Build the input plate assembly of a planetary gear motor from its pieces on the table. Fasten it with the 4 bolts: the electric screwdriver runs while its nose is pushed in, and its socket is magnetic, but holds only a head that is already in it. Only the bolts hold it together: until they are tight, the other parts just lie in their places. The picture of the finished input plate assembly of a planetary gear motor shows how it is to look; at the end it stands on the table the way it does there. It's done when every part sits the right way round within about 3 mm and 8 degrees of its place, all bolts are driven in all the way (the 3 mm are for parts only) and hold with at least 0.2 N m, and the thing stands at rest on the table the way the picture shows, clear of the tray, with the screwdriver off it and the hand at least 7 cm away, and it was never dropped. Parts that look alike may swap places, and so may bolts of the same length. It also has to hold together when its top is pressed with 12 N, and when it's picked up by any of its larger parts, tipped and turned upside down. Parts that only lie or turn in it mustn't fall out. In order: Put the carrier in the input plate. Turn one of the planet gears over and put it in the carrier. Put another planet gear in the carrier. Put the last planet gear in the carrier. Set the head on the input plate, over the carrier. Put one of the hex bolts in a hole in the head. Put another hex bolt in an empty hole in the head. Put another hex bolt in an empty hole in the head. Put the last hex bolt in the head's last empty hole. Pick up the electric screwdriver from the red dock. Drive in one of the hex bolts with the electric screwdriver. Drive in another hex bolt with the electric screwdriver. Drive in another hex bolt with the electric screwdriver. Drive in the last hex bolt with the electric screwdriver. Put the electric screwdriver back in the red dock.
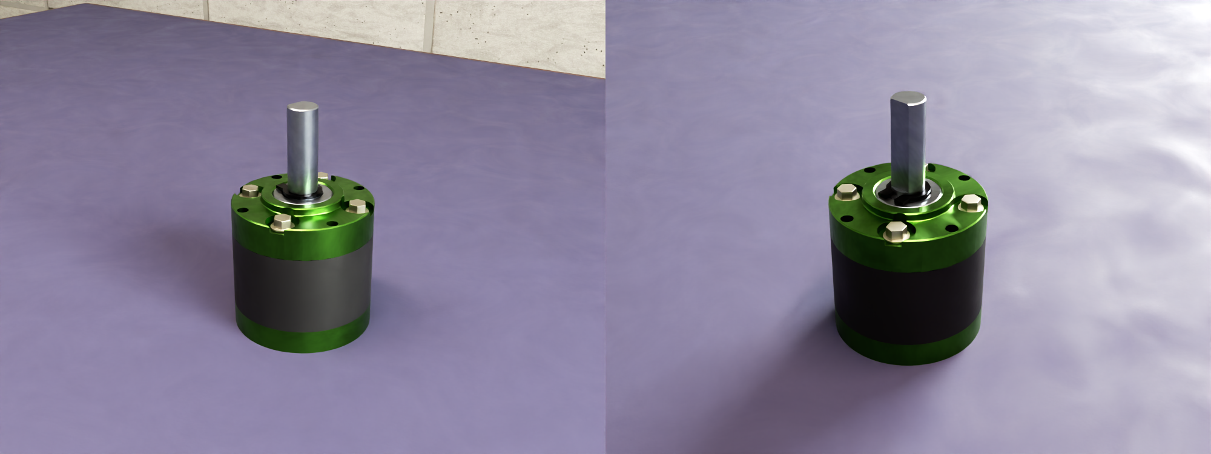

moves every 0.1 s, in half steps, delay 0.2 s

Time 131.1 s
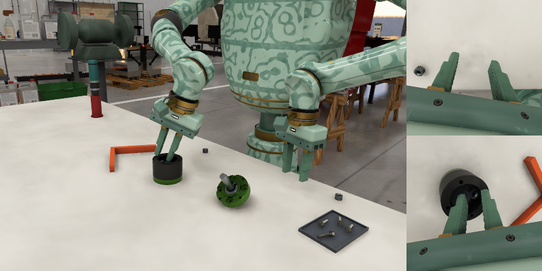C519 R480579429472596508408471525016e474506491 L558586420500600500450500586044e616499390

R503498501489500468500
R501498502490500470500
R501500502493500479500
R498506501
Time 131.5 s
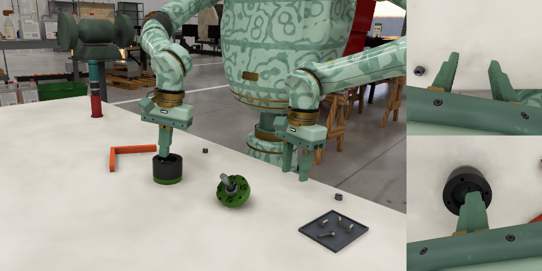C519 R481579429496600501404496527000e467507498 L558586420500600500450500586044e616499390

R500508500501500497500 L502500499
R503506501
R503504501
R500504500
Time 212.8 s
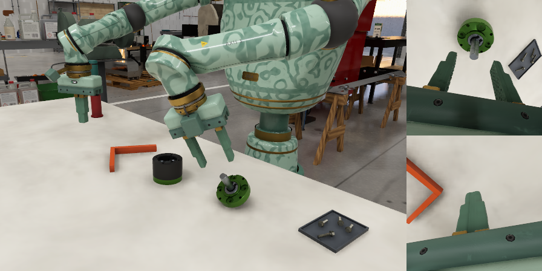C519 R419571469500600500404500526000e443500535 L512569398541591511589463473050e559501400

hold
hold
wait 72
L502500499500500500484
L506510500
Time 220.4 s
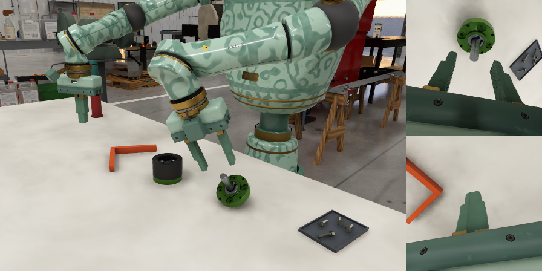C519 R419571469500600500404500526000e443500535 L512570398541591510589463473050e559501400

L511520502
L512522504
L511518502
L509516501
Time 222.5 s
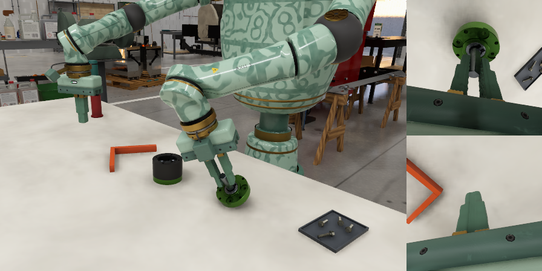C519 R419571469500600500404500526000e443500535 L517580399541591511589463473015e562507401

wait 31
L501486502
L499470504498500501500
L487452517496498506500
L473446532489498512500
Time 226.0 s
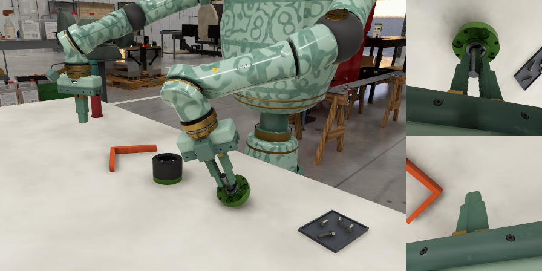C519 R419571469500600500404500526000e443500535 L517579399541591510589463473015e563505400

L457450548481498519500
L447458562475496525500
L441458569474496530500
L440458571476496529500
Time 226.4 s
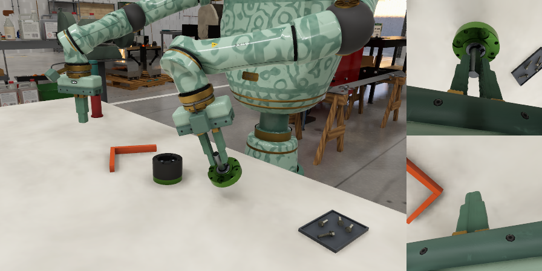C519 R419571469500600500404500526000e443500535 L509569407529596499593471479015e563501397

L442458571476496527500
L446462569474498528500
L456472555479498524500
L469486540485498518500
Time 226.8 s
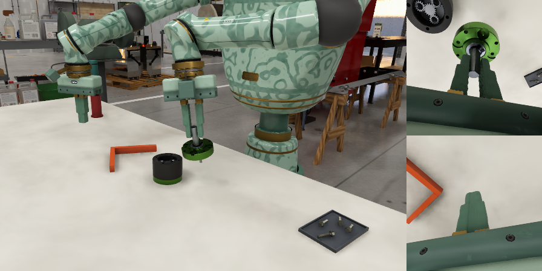C519 R419571469500600500404500526000e443500535 L496560422507598480598490486015e555498401

L481500525491498510500
L492512513
L498512507
L499506504
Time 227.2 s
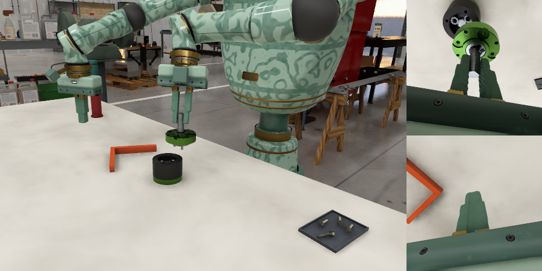C519 R419571469500600500404500526000e443500535 L490559430497595470599500487015e550498405

hold
hold
hold
L503498501
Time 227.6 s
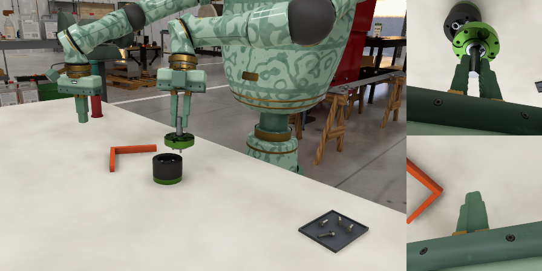C519 R419571469500600500404500526000e443500535 L489561430497595470599499487015e550499405

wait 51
L498496501
L485498499
L473502495
L468508494501500502500
L473512495
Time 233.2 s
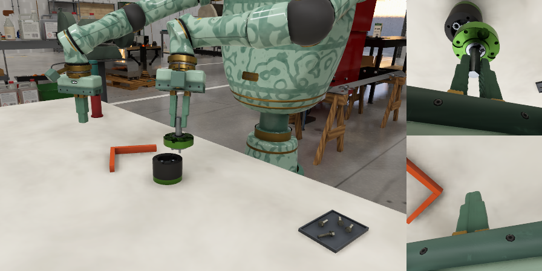C519 R419571469500600500404499526000e443500535 L487561430497595470599499487015e548499407

L484518497
L496522499
L501518502
L503510501
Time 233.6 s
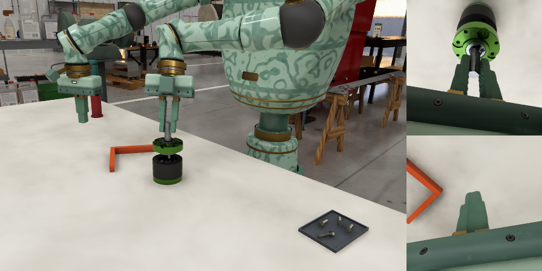C519 R419571469500600500404500526000e443500535 L482565429496595470599500487015e547502410

L503504501
L501506502
L501506502
L501504502
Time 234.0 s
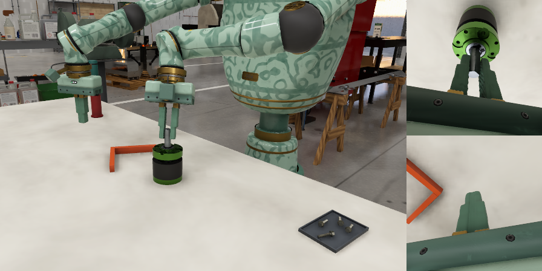C519 R419571469500600500404500526000e443500535 L483568429496595470599500487015e547503410

L501502502
hold
hold
hold
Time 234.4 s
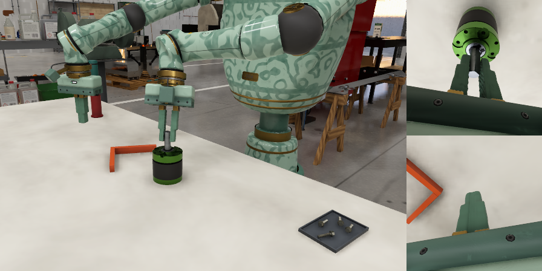C519 R419571469500600500404500526000e443500535 L482570429496595470599500487015e547504411

hold
hold
L501498502
L501500502
L501502502
L503504501
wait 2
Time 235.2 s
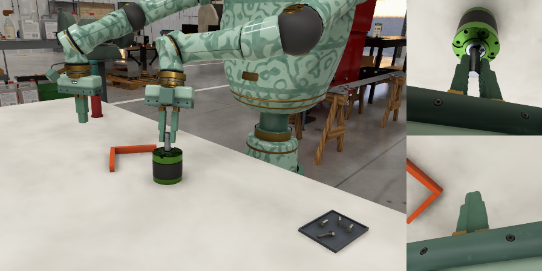C519 R419571469500600500404500526000e443500535 L482570429496595470599500487015e547504411

hold
hold
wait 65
L500502500500500500519
hold
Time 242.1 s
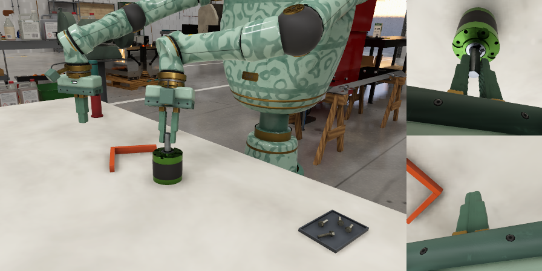C519 R419571469500600500404500526000e443500535 L482570429496595470599500487015e547504411

hold
hold
L501496502
L501482504
L500464506
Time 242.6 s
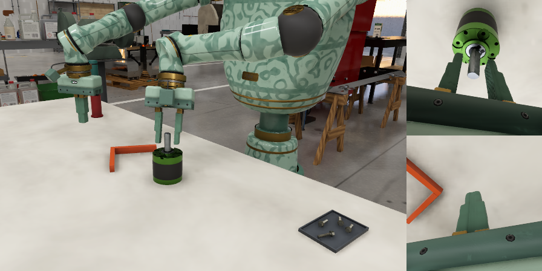C519 R419571469500600500404500526000e443500535 L482571429496595470599500487034e547505411

L503452509
L510448509499496498500
L525458493499482496500
L544472474500466494530
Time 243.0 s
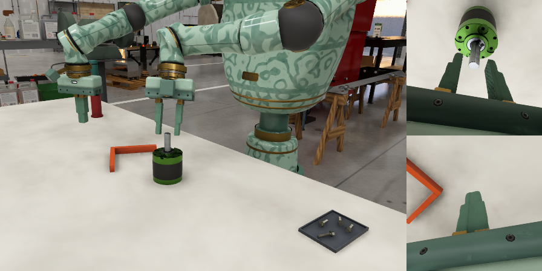C519 R419571469500600500404500526000e443500535 L483563430496595470599500488034e547500409

L564478459499452492500
L576478451499442490500
L582476449500438487500
L581476451500438487500
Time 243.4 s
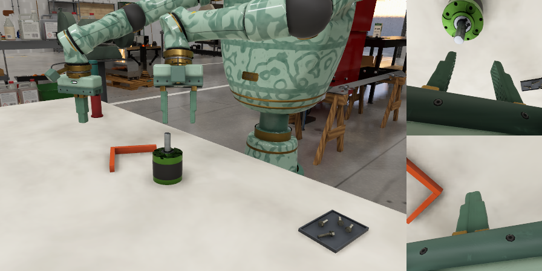C519 R419571469500600500404500526000e443500535 L494556424508595470599496516064e551493401

L579482454500438487500
L579488454500438487500
L578496456500438487500
L576502457500438487500
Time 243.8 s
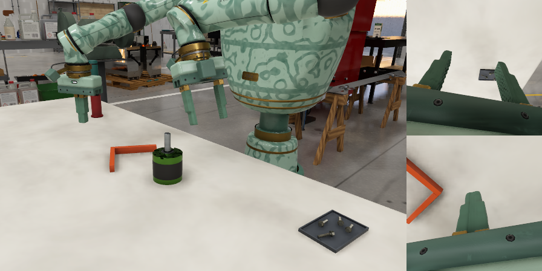C519 R419571469500600500404500526000e443500535 L511552414528594479581489558064e560484393

L571506459499442490500
L563510462499446490500
L561516462501444489500
L563522462501440489500
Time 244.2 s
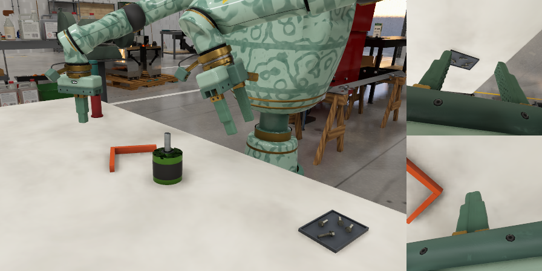C519 R419571469500600500404500526000e443500535 L526553404541591494547485587064e571481387

L565530463499440490500
L564536465498440488500
L562542464498440488500
L560546460499440490500
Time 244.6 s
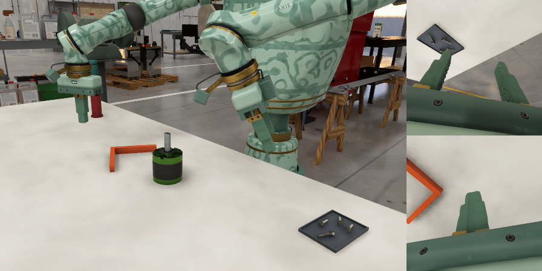C519 R419571469500600500404500526000e443500535 L540559396547587514503483598064e582482384

L562546460499440492500
L560544460499440490500
L548542469499444490500
L537538477499452492500
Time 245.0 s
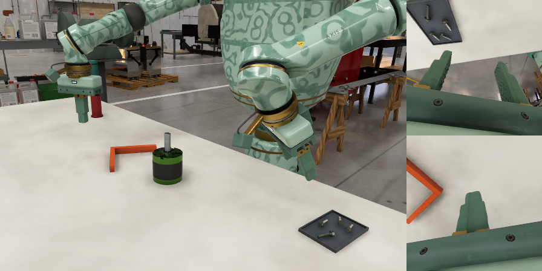C519 R419571469500600500404500526000e443500535 L554569387542584535457485589064e592487384

L526532485499470496500
L520530489497486499500
L513530494
L506528498
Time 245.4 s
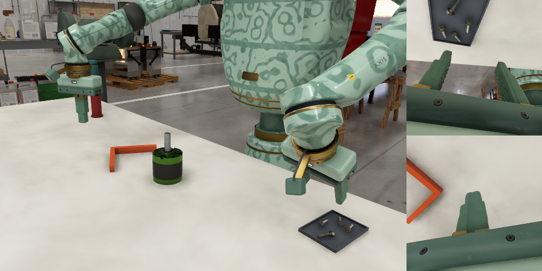C519 R419571469500600500404500526000e443500535 L561577382534582546432488572064e595491385

L502518499
hold
L500500500500500500500
L500500500
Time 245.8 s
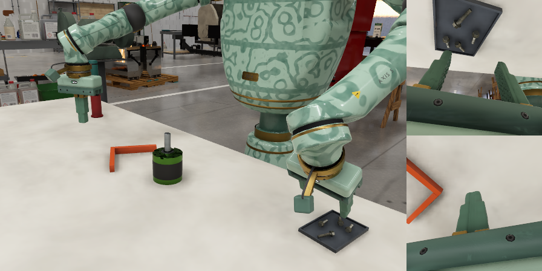C519 R419571469500600500404500526000e443500535 L562582382534582546431489571064e594494386

hold
hold
hold
hold
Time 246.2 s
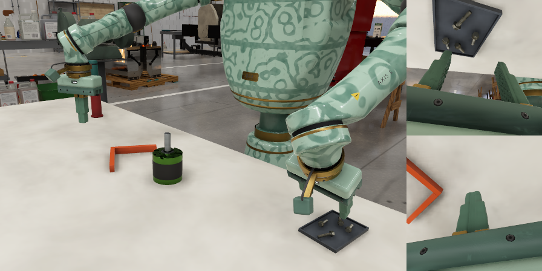C519 R419571469500600500404500526000e443500535 L562582382534582546431489571064e594494386

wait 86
L500500500500500500460
L500510500500500500460
L501520502500500500460
L500526500498500501489
L499526498
L499522498501498502500
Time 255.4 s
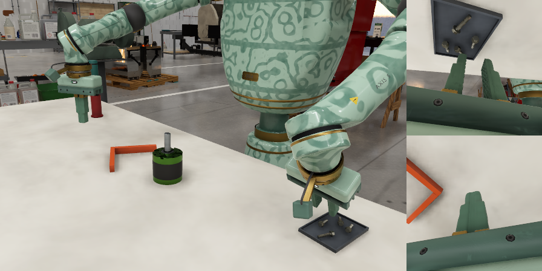C519 R419571469500600500404500526000e443500535 L562585382534582546431489571016e592496387

L500516500
L500512500
L502510499
L503506501
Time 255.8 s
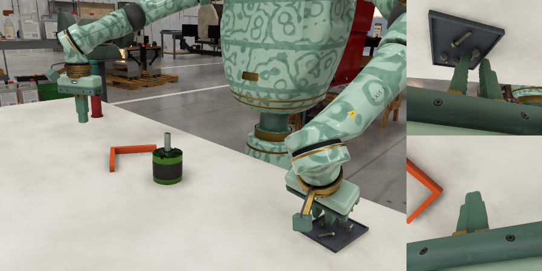C519 R419571469500600500404499526000e443500535 L562590381533582547430488571016e590499388

L501504502
hold
hold
L501500502500500500484
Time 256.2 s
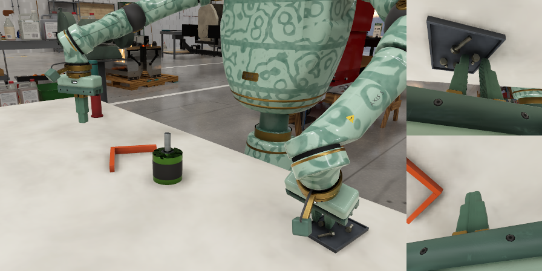C519 R419571469500600500404499526000e443500535 L562591381533582547430488571016e590500389

hold
L500500500
hold
hold
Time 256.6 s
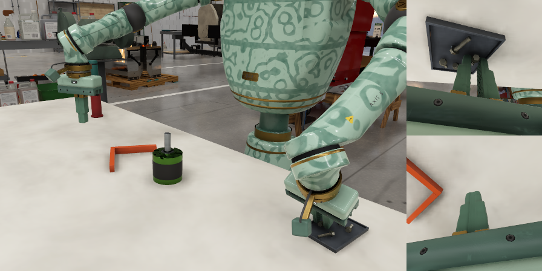C519 R419571469500600500404500526000e443500535 L562591381533582547430488571011e589500389

hold
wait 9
L501492502
L497476503
L490466508499502503500
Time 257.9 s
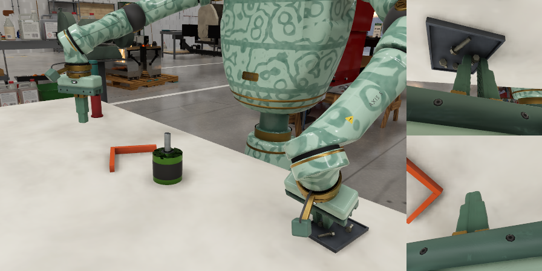C519 R419571469500600500404500526000e443500535 L562591382533582547430488571011e590500389

L479464513496506508500
L463468523493514517500
L444470534491524529500
L432472542488528538500
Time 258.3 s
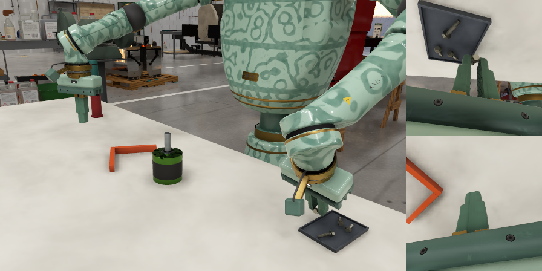C519 R419571469500600500404500526000e443500535 L557584384530586542435486575011e594494386

L421472548486530541500
L419474553488530540500
L418474556488530540500
L416474558486530541500
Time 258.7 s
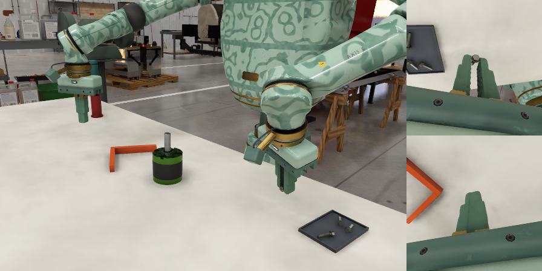C519 R419571469500600500404500526000e443500535 L541578395512595528460479589011e598491385

L418472558486532541500
L418472556487532542500
L415472554487530542500
L414472557486530541500
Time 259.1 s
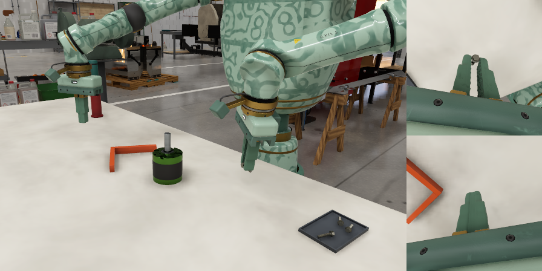C519 R419571469500600500404500526000e443500535 L522572407487598518489481597011e596493386

L416474558486530541500
L420476557486530541500
L426480551488528538500
L438492540491522529500e472520512
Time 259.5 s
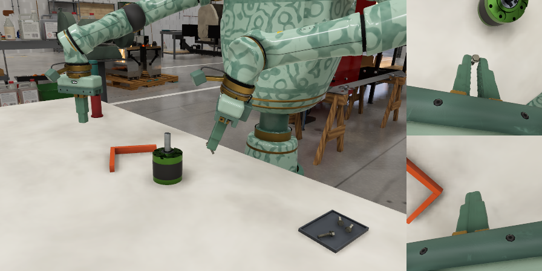C519 R419571469500600500404500526000e443500535 L504566419462591514516492598011e590497388

L450508532495512516500
L462518519498504507500
L474524511
L483520506
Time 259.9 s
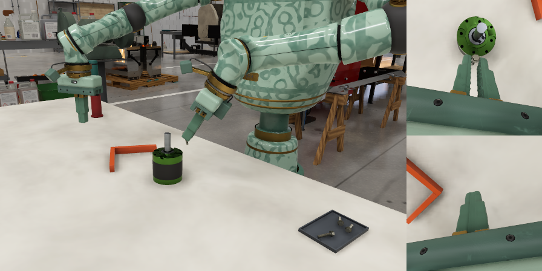C519 R419571469500600500404500526000e443499535 L492566427451586515527499596011e584502390

L492510503
L498502501
hold
L500500500
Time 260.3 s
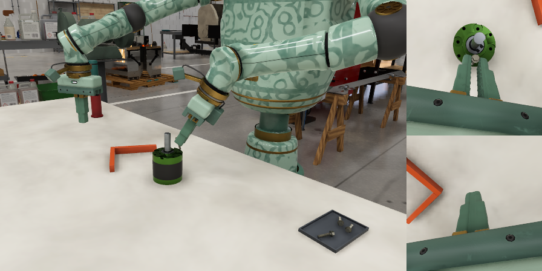C519 R419571469500600500404500526000e443499535 L489569427451586515527499596011e581503392

hold
L500500500
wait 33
L500504500502500499500
L500510500504498499500
L501510502
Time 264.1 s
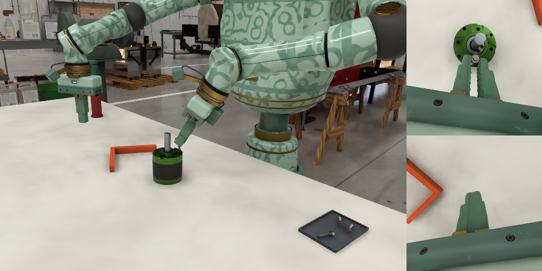C519 R419571469500600500404500526000e443499535 L489570427451586515527499596011e581504392

L500508500
L502508499499500498500
L503506501
L501504502
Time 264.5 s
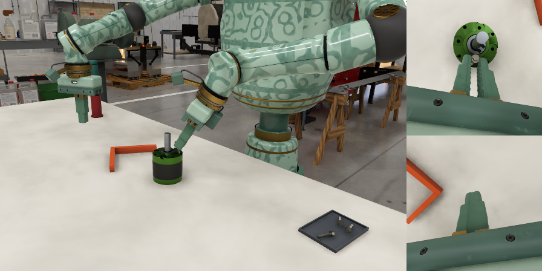C519 R419571469500600500404500526000e443499535 L489572427452586516526497596011e581505393

L501504502
L498502501
L498502501
L498502501501500502500
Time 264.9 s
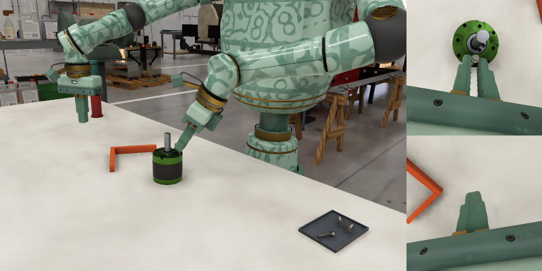C519 R419571469500600500404500526000e443499535 L489573427452586516526497596011e580505393

L500502500502500506500
L502502499505500515500
L504500499507500525500
L506498500508500529500
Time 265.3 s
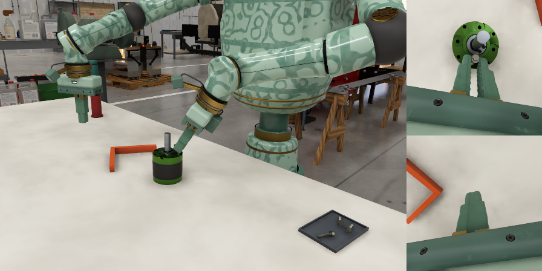C519 R419571469500600500404500526000e443499535 L489573427447583517527497596011e583507393

L506498500507500527500
L506500500505500521500
L506502500503500516500
L504502501503500508500
